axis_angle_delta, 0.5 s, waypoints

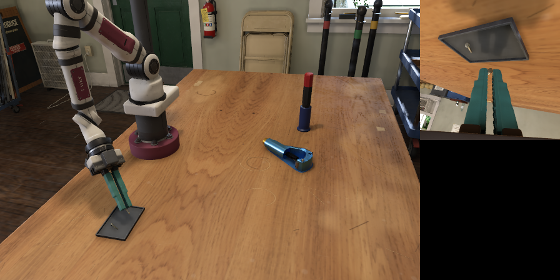R 88 -345 47, 58 -44 -69, 49 86 -14, 6. Camera 508 -885 581, -29 82 -49, 95 30 -5

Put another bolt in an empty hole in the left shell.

position: 7.0 2.3 2.3; rotation: -0.44 0.31 0.84 33.9; gripper: 0.0
